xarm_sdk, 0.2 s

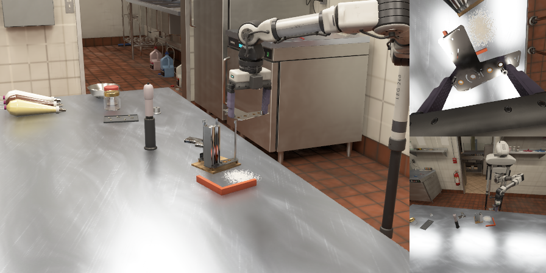R 757 -47 238, 2 -6 -100, -100 -7 -1, 99. Base. Camera 1420 1350 648, -34 -89 -30, -93 36 -1
arm.set_servo_cartesian([756.9, -46.6, 237.7, -179.3, -3.4, -86.3])
arm.set_gripper_position(764)
base.move(0.0, 0.0, 0.0)

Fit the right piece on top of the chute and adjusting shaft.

arm.set_servo_cartesian([762.7, -100.2, 238.7, -179.3, -2.2, -86.3])
arm.set_gripper_position(687)
base.move(0.1, -0.1, 0.0)
